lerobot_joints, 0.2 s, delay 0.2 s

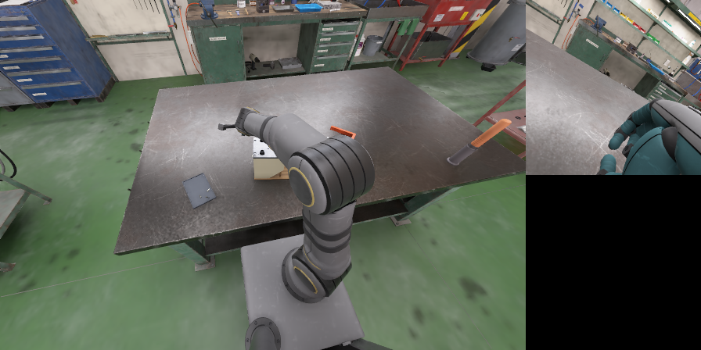R joints -29 10 -14 107 -48 20 79, 570 108 937, 28 14 -95, 92 -32 23, 2, tips 14 28 90, 15 50 92, 5 36 62. Torso joints 428. Base. Camera 12 144 1391, 58 -12 -80, -20 -98 0
{"j1.pos": -28.9, "j2.pos": 10.2, "j3.pos": -13.9, "j4.pos": 107.2, "j5.pos": -48.5, "j6.pos": 19.9, "j7.pos": 78.6, "grip.pos": 3, "thumb_x.pos": 14.2, "thumb_y.pos": 28.4, "thumb_z.pos": 89.9, "index_x.pos": 15.3, "index_y.pos": 50.0, "index_z.pos": 92.0, "middle_x.pos": 4.9, "middle_y.pos": 36.1, "middle_z.pos": 62.3, "t1.pos": 427.6, "forward.pos": 0.0, "left.pos": 0.0, "turn_left.pos": 0.0}

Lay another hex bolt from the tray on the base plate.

{"j1.pos": -42.4, "j2.pos": 15.7, "j3.pos": -12.2, "j4.pos": 107.9, "j5.pos": -56.9, "j6.pos": 32.1, "j7.pos": 101.7, "grip.pos": 2, "thumb_x.pos": 14.1, "thumb_y.pos": 28.5, "thumb_z.pos": 89.9, "index_x.pos": 15.3, "index_y.pos": 49.8, "index_z.pos": 92.0, "middle_x.pos": 4.8, "middle_y.pos": 36.2, "middle_z.pos": 62.5, "t1.pos": 427.5, "forward.pos": 0.0, "left.pos": 0.0, "turn_left.pos": 0.0}
